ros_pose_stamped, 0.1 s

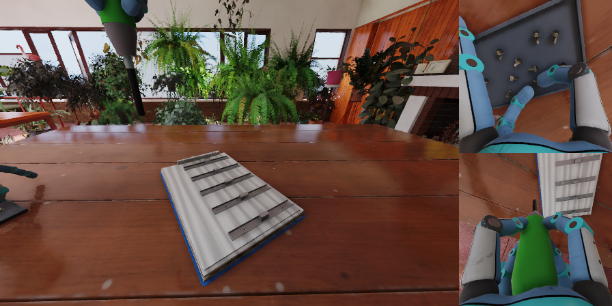R 423 -11 320, 1 -1 -100, -70 -71 -1, 27, tips 0 -21 122, 20 0 122, 0 20 122, -21 0 122. L 582 326 8, 0 0 -100, 33 94 0, 11, tips 0 12 111, 91 0 113, 0 -12 111, -96 0 108. Base. Head -24 25. Camera 162 -37 241, 83 -36 -42, -40 -92 0
right_pose: {position: {x: 0.4234, y: -0.0109, z: 0.3200}, orientation: {x: 0.924, y: -0.381, z: 0.008, w: 0.000}}
right_gripper: {position: 0.0270}
right_thumb: {thumb_x: 0.0000, thumb_y: -0.0208, thumb_z: 0.1219}
right_index: {index_x: 0.0201, index_y: 0.0000, index_z: 0.1221}
right_middle: {middle_x: 0.0000, middle_y: 0.0195, middle_z: 0.1224}
right_ring: {ring_x: -0.0207, ring_y: 0.0000, ring_z: 0.1220}
left_pose: {position: {x: 0.5823, y: 0.3264, z: 0.0082}, orientation: {x: -0.166, y: -0.986, z: -0.002, w: 0.002}}
left_gripper: {position: 0.0108}
left_thumb: {thumb_x: 0.0000, thumb_y: 0.0119, thumb_z: 0.1111}
left_index: {index_x: 0.0909, index_y: 0.0000, index_z: 0.1131}
left_middle: {middle_x: 0.0000, middle_y: -0.0123, middle_z: 0.1108}
left_ring: {ring_x: -0.0962, ring_y: 0.0000, ring_z: 0.1081}
base: {forward: 0.0000, left: 0.0000, turn_left: 0.000}
head: {pan: -0.415, tilt: 0.437}

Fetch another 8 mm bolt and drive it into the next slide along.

right_pose: {position: {x: 0.4232, y: -0.0109, z: 0.3211}, orientation: {x: 0.924, y: -0.381, z: 0.007, w: 0.000}}
right_gripper: {position: 0.0122}
right_thumb: {thumb_x: 0.0000, thumb_y: 0.0082, thumb_z: 0.1020}
right_index: {index_x: -0.0199, index_y: 0.0070, index_z: 0.0881}
right_middle: {middle_x: 0.0020, middle_y: -0.0224, middle_z: 0.0854}
right_ring: {ring_x: 0.0163, ring_y: 0.0070, ring_z: 0.0930}
left_pose: {position: {x: 0.5823, y: 0.3268, z: 0.0016}, orientation: {x: -0.166, y: -0.986, z: -0.003, w: 0.001}}
left_gripper: {position: 0.0105}
left_thumb: {thumb_x: 0.0000, thumb_y: 0.0120, thumb_z: 0.1111}
left_index: {index_x: 0.0941, index_y: 0.0000, index_z: 0.1095}
left_middle: {middle_x: 0.0000, middle_y: -0.0124, middle_z: 0.1108}
left_ring: {ring_x: -0.0956, ring_y: 0.0000, ring_z: 0.1085}
head: {pan: -0.417, tilt: 0.437}
